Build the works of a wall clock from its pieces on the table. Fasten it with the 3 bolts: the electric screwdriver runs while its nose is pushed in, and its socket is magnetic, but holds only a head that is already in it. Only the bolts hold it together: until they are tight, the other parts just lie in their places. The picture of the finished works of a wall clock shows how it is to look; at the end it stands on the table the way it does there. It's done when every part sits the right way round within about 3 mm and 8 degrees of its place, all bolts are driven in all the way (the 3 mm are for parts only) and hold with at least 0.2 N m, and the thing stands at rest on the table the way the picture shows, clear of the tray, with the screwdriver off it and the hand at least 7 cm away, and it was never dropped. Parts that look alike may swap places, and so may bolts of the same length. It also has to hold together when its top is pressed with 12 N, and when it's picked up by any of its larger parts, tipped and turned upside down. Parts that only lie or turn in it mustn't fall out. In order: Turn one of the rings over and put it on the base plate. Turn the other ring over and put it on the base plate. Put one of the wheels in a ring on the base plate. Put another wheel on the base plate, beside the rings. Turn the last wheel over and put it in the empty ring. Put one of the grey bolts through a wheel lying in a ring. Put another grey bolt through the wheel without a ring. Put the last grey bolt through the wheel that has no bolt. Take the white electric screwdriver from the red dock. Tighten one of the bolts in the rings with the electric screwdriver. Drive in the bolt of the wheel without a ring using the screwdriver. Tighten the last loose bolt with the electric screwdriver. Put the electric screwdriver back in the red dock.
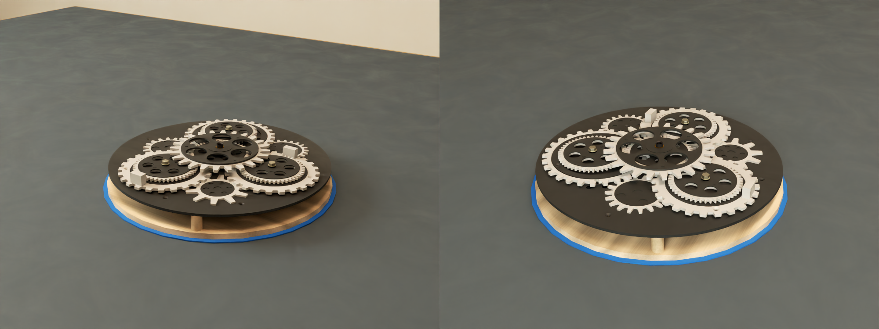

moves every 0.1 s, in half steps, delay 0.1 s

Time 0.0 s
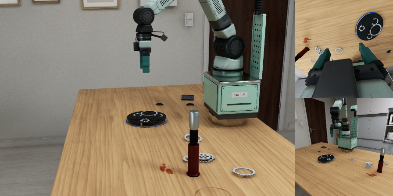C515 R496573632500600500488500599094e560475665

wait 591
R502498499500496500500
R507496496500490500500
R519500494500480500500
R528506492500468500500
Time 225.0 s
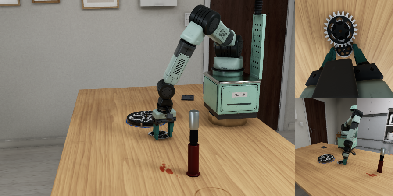C515 R516648619496599511593500538057e556517614

R500506500488500495500
R501500502495500497514
R501500502497500497509
R500500500
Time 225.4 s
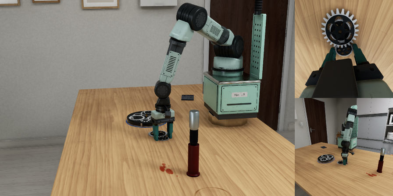C515 R516649619500600501593500538057e547515622

hold
hold
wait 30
R500502500
R500504500500500500460
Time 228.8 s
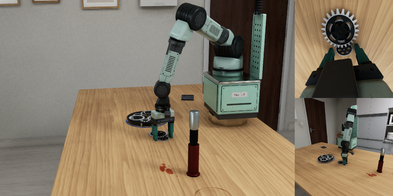C515 R516649619501600500593499538066e546515623

R500504500500500500460
R500504500500500500460
R501502502500500500490
R501502502500500500490
R501502502500500500490
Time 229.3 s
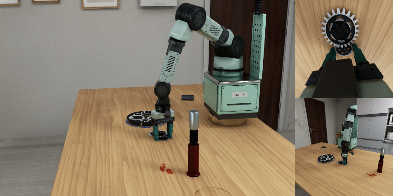C515 R515649619500600500593500538057e546515623

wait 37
R501496502
R500486503500502500500
R492468509500508500500
R489454520500516500500
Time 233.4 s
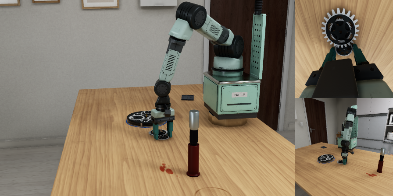C515 R515647619500600500593500536057e546514624

R480454535500528500500
R472460550502538499500
R470472560502542499500
R468480564501544502500
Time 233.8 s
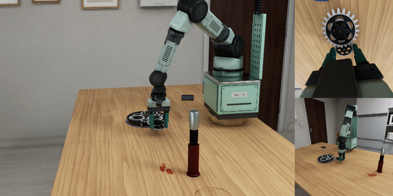C515 R510638628500600500599500514057e548507627

R468486564501544502500
R467486566502546499500
R467490566502546499500e482506516
R465492567500546500500
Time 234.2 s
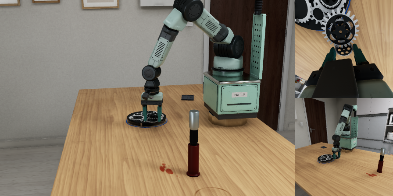C515 R503635643501600501598500479057e544505632

R467494566501546502500
R467496566501546502500
R467498566500546500500
R467500566500546500500
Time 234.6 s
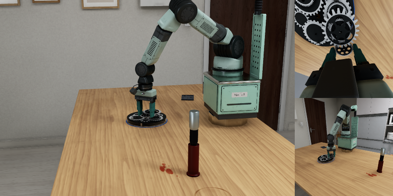C515 R496633657500600501585500447057e539507637

R466502564500546500500
R467504563500544500500
R470508557500540500500
R474512552503536500500
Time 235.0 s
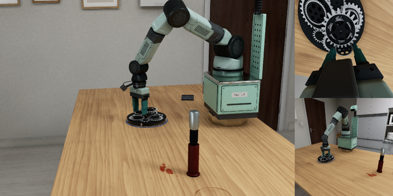C515 R489634671501600501562500421057e532511642

R480516535503526500500e480530507
R489516520500516500500
R495516510
R497512503
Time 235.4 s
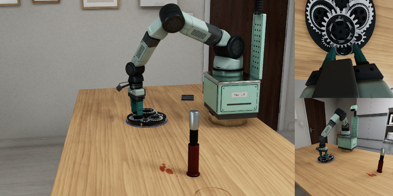C515 R485637678501600501547500412057e527517645

R500506500500500500500
R500502500
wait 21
R500502500
R500504500
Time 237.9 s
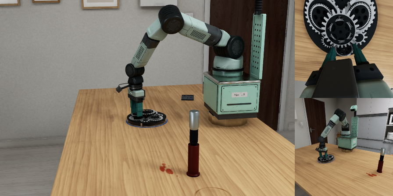C515 R485639678501600501547500412057e527518645

R500504500500502500500
R500506500
R500506500
R500506500
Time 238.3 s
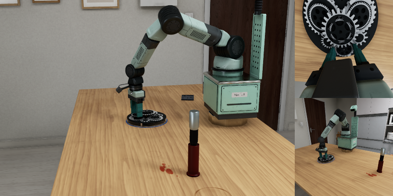C515 R485640678501600501546500411057e526519645

R500506500
R500506500
R500506500
R500506500
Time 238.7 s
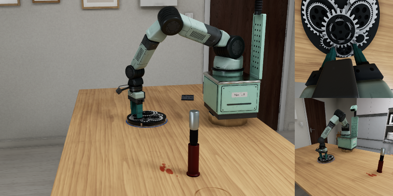C515 R485641678501600501546500411057e526520645

R500506500
R500506500
R500506500
R500504500
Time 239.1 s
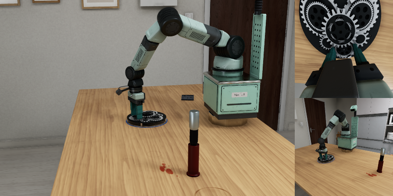C515 R485642678501600501546500411057e525521646

R500504500
hold
hold
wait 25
R501504502502500499514
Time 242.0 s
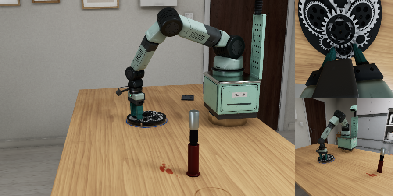C515 R485643678501600501546500411057e525521646

R501504502502500499507
hold
hold
R500504497500500500500
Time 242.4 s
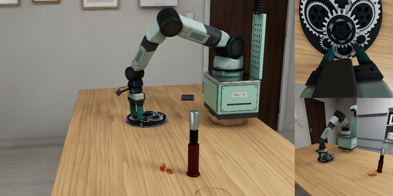C515 R485643678502600501546500411064e525522646

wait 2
R502502499
R502498499
R502494499
R499490498
R497488500
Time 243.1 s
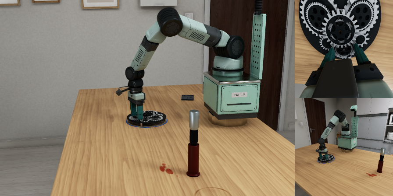C515 R485642678502600501546500411064e525521645

R498490501
hold
hold
hold
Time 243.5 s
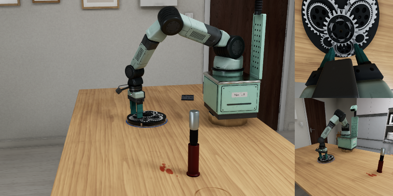C515 R485641678502600501546500411064e526520645

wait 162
R500500500500500500460
R501496502
R504490505
R512482516500494500500
R523474533500488500500
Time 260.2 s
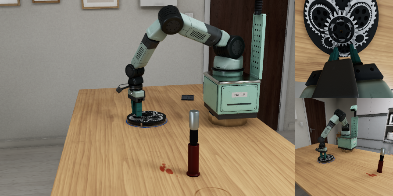C515 R485639679502600501547500412030e526519645

R533472551500484500500e503464531
R542476567500480500500
R547482576500476500500
R551486580500476500500
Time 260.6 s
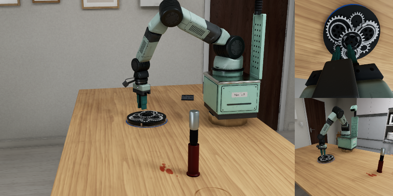C515 R493634691501600501558500419024e527511653

R552490579500476500500
R550492579500474500500
R550496576499474498500
R554498575500476500500
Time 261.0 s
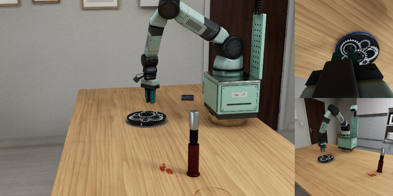C515 R504631709501600501573500431024e526504669

R557498575500476500500e506484577
R556498574500474500500
R558498577500474500500
R554498575500476500500
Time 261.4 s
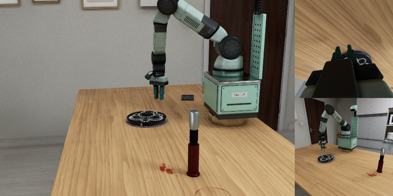C515 R516631725500600501585500447024e527500688

R557500575500476500500
R558502574500474500500
R561502577500474500500
R560502575500474500500
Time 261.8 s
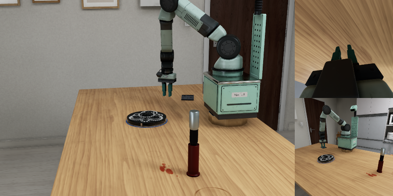C515 R529631742500600501593500464024e532498707

R561504577500474500500
R560506572500476500500
R563506570500476500500
R562508565502476499500
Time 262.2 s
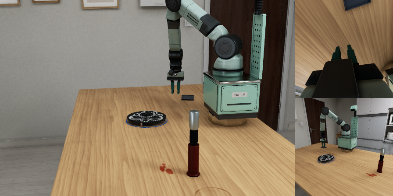C515 R542632758500600500598500482024e541498725

R563510570502474499500
R560512572500474500500
R560514572499476498500
R560518570500476500500
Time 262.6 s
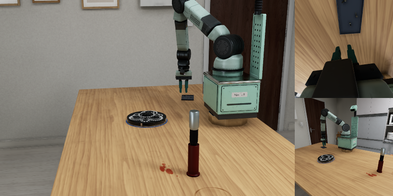C515 R556635774500600500600500501024e550500739

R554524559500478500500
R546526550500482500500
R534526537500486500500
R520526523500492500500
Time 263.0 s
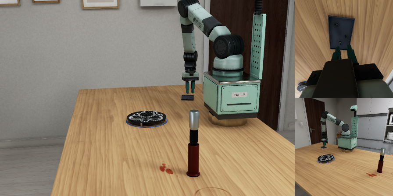C515 R567640786500600500599500517024e559507751

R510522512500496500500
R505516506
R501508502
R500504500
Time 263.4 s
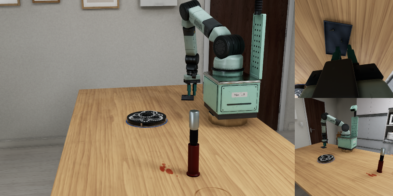C515 R569644789500600500598500520024e561511756

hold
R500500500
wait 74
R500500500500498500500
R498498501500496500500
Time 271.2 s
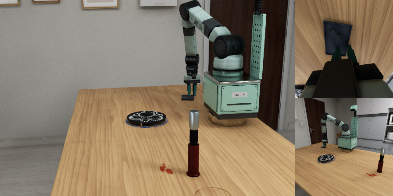C515 R569644789500600500598500520024e561511756

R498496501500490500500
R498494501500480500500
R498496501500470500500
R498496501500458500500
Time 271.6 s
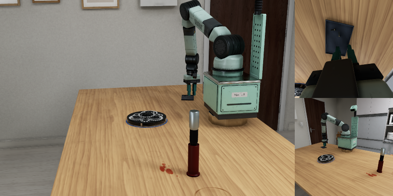C515 R569644789500600500596500528024e562511756

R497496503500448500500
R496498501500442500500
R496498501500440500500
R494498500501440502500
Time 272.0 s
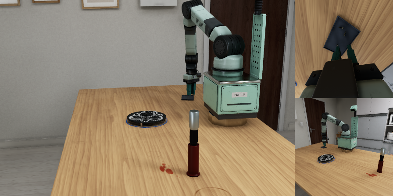C515 R568643789500600500579500562024e565510757

R496498501501438502500
R496500501500438500500
R494502502500438500500e504500502
R494502500500438500500
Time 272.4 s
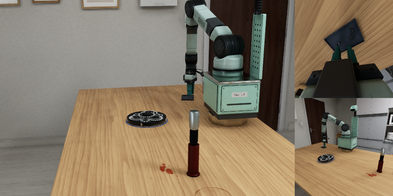C515 R567643789500600500542500591024e569509758

R494500500500438500500
R496498501500440500500
R496500501500438500500
R496500501500438500500
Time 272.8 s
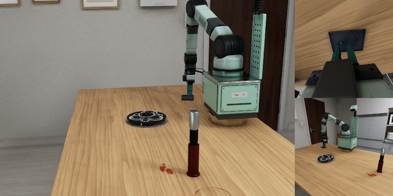C515 R566643789500600500496500600024e571509759

R496500501500440500500
R496500501500438500500
R496500501500438500500
R496500501500438500500
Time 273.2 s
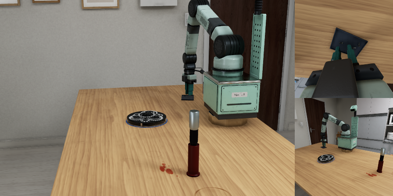C515 R565643790500600500451500587024e574509760

R494500500500440500500
R494500500500438500500
R496500501501440502500
R496500501501440502500
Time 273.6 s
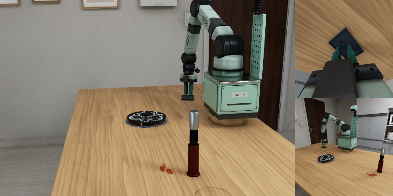C515 R564643790500600499416501554024e577509761

R496500501500442500500
R496502501500444500500
R497502503500450500500
R497502503500458500500
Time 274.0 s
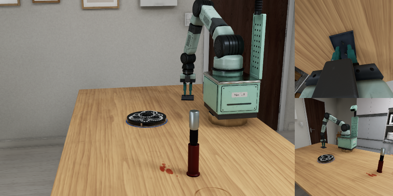C515 R563643790500600500401500512024e581509763

R497502500500468500500
R497506500500476500500
R497508500500484500500
R500508500500492500500
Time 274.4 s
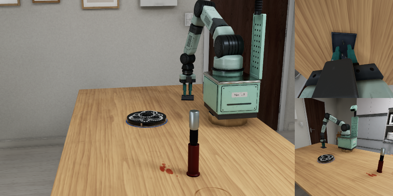C515 R562644790500600500401500486024e582511764

R500508500
hold
R500502500
hold
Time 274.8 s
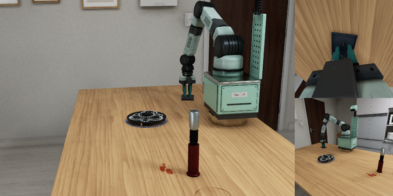C515 R562645790500600500402500482024e582512764

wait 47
R500500500500500500487
R500502500
R501506502
R501510502
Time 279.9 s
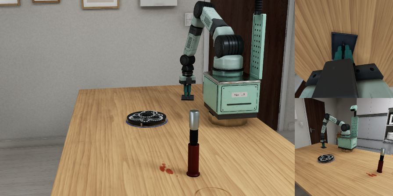C515 R562646790500600500402500483011e582512764

R500510500500498500500
R498510501
R498508501
hold
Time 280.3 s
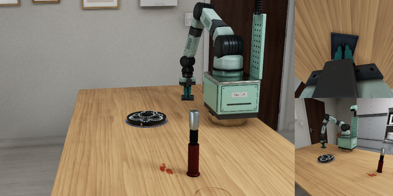C515 R562648791500600500402500482011e582514765

R500502500
R500504500
hold
R499502498
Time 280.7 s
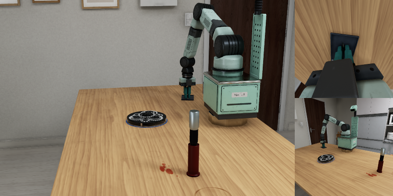C515 R562649791500600500402500482011e582515766

hold
R500500500
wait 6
R500500500500500500489
hold
hold
hold
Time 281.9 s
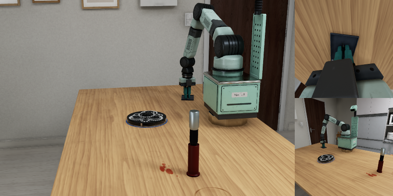C515 R562649791500600500402500482007e582515766

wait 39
R502498499
R500492497
R497482497
R488468492506498500500
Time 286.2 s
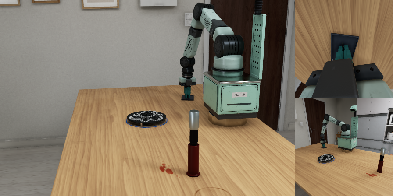C515 R562648790500600500402500482006e582514765

R476458484510496502500
R458456473518492503500
R445462463525488505500
R435470456528486508500
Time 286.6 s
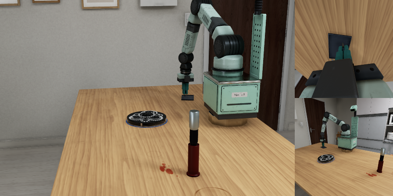C515 R557640787498600508402500478006e575505758

R434476451529486509500
R436482450531486508500
R434484448532484509500e376510378
R439484447532484512500
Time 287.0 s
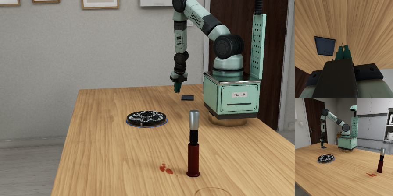C515 R543634776490595529405500468006e547500736

R440484446532484512500
R442488442532484512500
R445492439532484515500e432544387
R445494436533484517500
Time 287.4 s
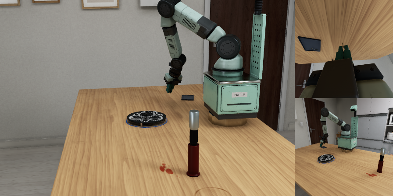C515 R530631764477585548410500457006e527505710

R445494434531482518500
R450494433530482519500e464560391
R457494432528484518500
R460496426530484519500
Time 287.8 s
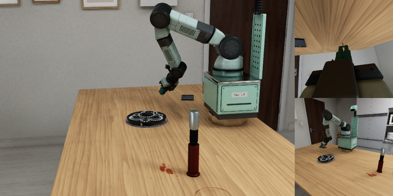C515 R518629750460567562416500446006e517517685

R463498424528484520500e490574390
R469498421527484522500
R473498420525484523500e509574400
R476500417525484523500
